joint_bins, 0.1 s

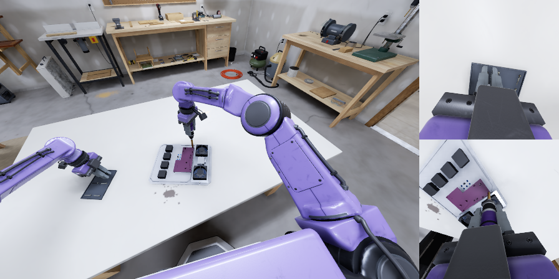R joints 112 -5 40 48 -11 -87 8, 627 -35 163, 0 0 -100, 77 -64 0, 32. L joints 91 59 67 71 -40 -86 -77, 542 398 41, -8 -26 -96, -96 29 0, 9. Torso joints 706. Base. Camera 127 -17 659, 64 -15 -75, -22 -97 0

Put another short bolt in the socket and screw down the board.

128 128 128 128 128 128 128 0 128 128 128 128 128 128 128 26 128 128 128 128
